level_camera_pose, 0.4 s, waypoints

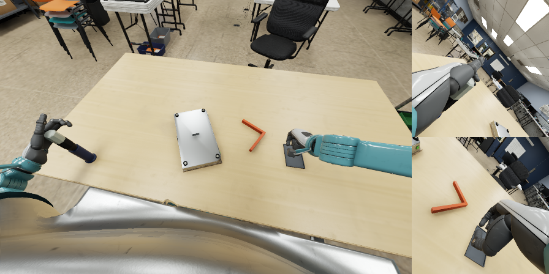R 324 505 262, -1 100 0, 20 0 98, 3, tips 18 34 106, 18 60 108, 7 44 74. L -475 412 286, 88 -5 48, 48 -1 -88, 0, tips 65 -95 80, 23 -81 105, 5 -84 111. Base. Head 12 58. Camera 1368, 0 85 53, 100 0 0
R581626316499600500520500598003t500500500i500500500m500500500 L381603322588495548548499412000t500500500i500500500m500500500 B500500500 E500500

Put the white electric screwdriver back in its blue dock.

R581626316499600500520500598004t500500501m500500499 L372603318
